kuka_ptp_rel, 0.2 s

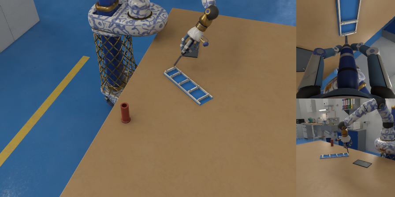R joints -12 55 -49 95 14 62 122, 419 -245 129, -44 -25 -86, -81 -30 50, 21, tips 0 -18 146, 21 10 146, -11 9 145. Torso joints 539. Base. Camera 664 -1550 1056, -24 67 -71, 94 33 -1

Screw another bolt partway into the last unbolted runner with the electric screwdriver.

PTP_REL {A1 -0.14, A2 -0.07, A3 -0.03, A4 0.14, A5 0.00, A6 -0.02, A7 0.05}
GRIP(19.9)
